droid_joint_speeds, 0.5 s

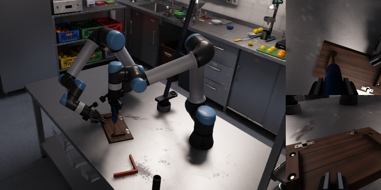R joints 7 35 100 87 51 29, 471 -83 792, -65 55 -52, 64 77 0, 10. L joints 25 8 103 112 90 25, 477 74 965, 0 0 -100, 0 -100 0, 32. Camera 1267 1269 1892, -56 -67 -50, -79 62 5

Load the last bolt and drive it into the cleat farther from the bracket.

[0.00, 0.00, 0.00, 0.00, 0.00, 0.00, 0.88, 0.00, 0.00, 0.00, 0.00, 0.00, 0.00, 0.74]
